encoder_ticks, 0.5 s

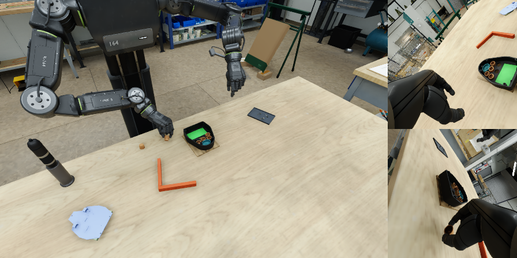R joints 46 31 -99 115 -5 -60 54, 388 9 29, 30 -6 -95, 64 75 15, 8, tips 13 25 104, 13 55 106, 5 37 56, -8 35 49, -18 34 45. L joints 5 75 -17 128 56 -56 25, 432 291 182, -1 0 -100, -94 34 1, 18, tips 13 -18 104, 12 -61 105, 5 -37 62, -8 -34 56, -18 -33 50. Torso joints 752. Base. Camera 943 -160 617, -63 34 -70, 49 87 -1
2573,2406,925,3357,1991,1367,2666,8,13,25,104,13,55,106,5,37,56,-8,35,49,-18,34,45,2106,2901,1858,3504,2687,1406,2338,18,13,-18,104,12,-61,105,5,-37,62,-8,-34,56,-18,-33,50,752,0,0,2048

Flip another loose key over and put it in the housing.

2483,2430,1019,3363,1960,1374,2849,0,13,30,103,14,49,104,5,37,56,-8,35,50,-18,34,46,2106,2900,1857,3504,2686,1406,2338,18,13,-18,105,12,-61,105,5,-36,62,-8,-34,56,-18,-33,50,753,0,0,2048
